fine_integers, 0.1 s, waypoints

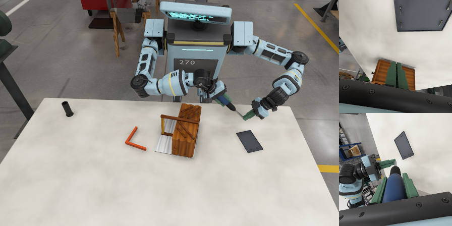R 411 152 1027, 0 71 -70, 0 -70 -71, 34. L 411 280 914, 0 -60 -80, 100 0 0, 1. Base. Camera 1283 -98 1823, -70 -4 -71, -5 100 0
41080,15228,102678,-23520,6,48,3399,41141,28014,91383,18512,18590,-6138,133,0,0,0

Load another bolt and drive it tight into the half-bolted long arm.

41023,15412,102428,-23586,5,43,58,41168,27758,91488,18448,18469,-6217,0,0,-33,0
